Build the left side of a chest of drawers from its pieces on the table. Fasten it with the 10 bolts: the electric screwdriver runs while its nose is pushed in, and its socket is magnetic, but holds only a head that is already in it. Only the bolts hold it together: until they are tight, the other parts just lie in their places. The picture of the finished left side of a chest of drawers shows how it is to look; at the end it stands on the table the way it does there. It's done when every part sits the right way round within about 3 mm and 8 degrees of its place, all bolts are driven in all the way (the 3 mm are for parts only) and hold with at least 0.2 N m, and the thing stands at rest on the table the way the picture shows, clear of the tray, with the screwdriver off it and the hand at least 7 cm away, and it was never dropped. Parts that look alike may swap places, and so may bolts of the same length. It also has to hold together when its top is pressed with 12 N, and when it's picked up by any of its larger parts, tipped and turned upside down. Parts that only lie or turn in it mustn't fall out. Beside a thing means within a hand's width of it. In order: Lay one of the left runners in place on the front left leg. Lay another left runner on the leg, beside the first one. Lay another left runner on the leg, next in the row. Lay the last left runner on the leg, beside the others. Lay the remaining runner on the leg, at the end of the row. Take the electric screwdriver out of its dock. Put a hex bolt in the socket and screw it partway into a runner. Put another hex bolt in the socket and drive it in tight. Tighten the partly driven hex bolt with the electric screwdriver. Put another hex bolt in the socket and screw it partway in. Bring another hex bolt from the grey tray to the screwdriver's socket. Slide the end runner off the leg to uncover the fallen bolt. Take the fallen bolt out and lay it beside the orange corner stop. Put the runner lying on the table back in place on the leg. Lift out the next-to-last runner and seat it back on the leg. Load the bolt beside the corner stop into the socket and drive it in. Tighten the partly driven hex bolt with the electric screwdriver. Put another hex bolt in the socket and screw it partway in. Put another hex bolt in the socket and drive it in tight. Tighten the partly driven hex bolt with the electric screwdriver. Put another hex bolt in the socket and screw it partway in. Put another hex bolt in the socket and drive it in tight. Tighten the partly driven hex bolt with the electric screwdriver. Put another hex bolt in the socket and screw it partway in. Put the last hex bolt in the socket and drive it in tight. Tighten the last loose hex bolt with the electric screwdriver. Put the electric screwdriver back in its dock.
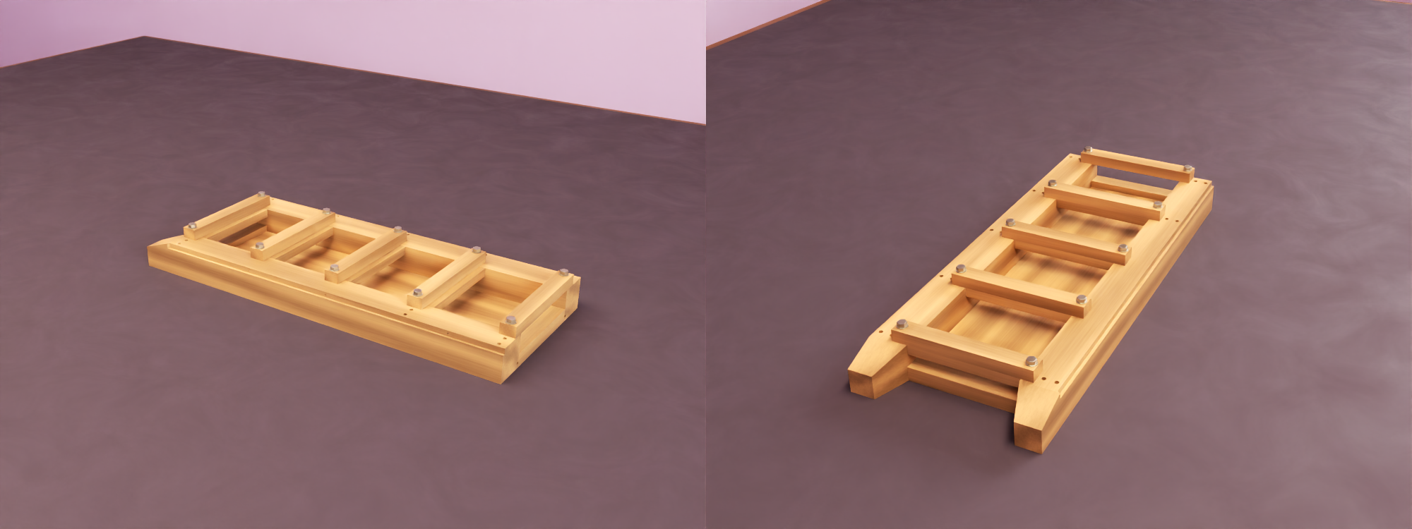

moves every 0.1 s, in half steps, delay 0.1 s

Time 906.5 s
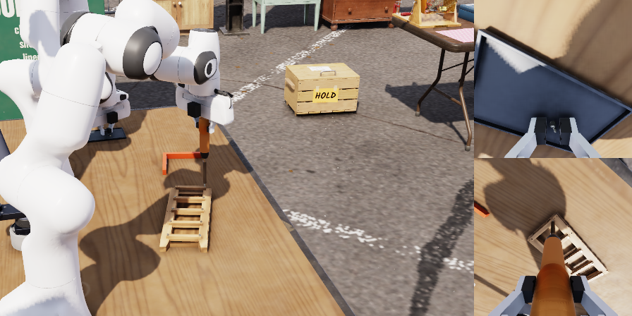C525 R478676669501600502574501433034e435585563 L383728780500600500568500573013e360579737

L512492488
L518496483
L518498483
L512500488
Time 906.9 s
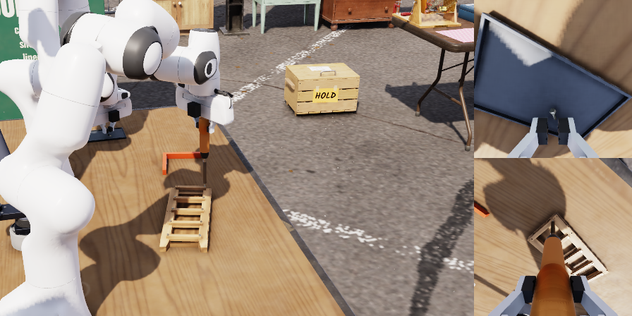C525 R478676669501600502574501433034e435585563 L386726778499600500568500574010e362577735

hold
hold
hold
hold
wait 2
